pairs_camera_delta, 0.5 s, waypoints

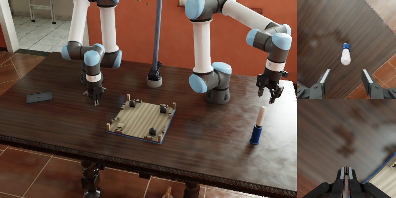R -292 10 1720, -2 79 61, 91 -23 34, 6. L 546 -13 1435, -3 83 55, 45 50 -74, 63. Camera 1075, 1 -83 -56

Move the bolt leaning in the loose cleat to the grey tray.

R: position x=-112 y=-28 z=+46 rotation rx=+4.0 ry=+5.1 rz=+5.9 grip=-6 | L: position x=+0 y=+0 z=+0 rotation rx=-0.1 ry=+0.0 rz=-0.1
